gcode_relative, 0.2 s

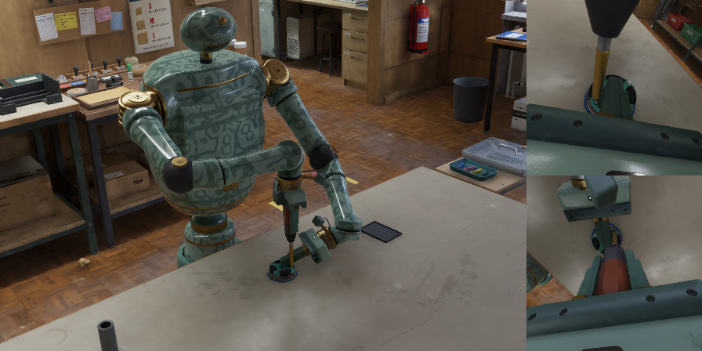R 461 -14 930, 0 0 -100, 97 -26 0, 31. L 436 -21 805, -34 -88 -33, -93 36 -1, 0. Base. Camera 1682 -1003 1797, -73 54 -41, 61 79 -4

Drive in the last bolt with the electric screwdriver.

T1 G91 G1 X0.0 Y0.6 Z-0.3 A0.0 B0.0 C0.0 S21.4
T2 G91 G1 X0.0 Y0.0 Z0.0 A0.0 B0.0 C0.0 S0.3
